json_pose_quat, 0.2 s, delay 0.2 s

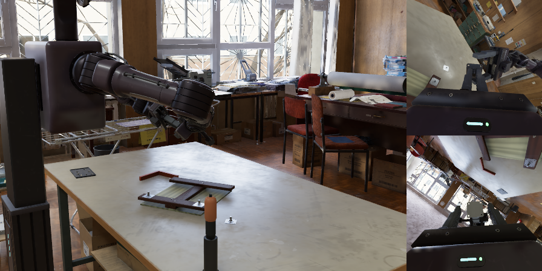R 465 -17 326, 27 91 -32, -77 0 -64, 63. L 461 17 331, 26 -92 -30, -59 -40 70, 9. Base. Camera -374 -1425 651, 54 82 -21, 83 -55 0
{"right": {"position": [0.465, -0.017, 0.326], "rotation": [0.562, -0.690, 0.429, 0.156], "gripper": 0.063}, "left": {"position": [0.461, 0.017, 0.331], "rotation": [0.515, 0.785, -0.185, 0.290], "gripper": 0.009}, "base": [0.000, 0.000, 0.000]}

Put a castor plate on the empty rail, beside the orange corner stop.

{"right": {"position": [0.450, -0.065, 0.344], "rotation": [0.562, -0.690, 0.429, 0.155]}, "left": {"position": [0.470, 0.051, 0.313], "rotation": [0.483, 0.826, -0.154, 0.246], "gripper": 0.000}}
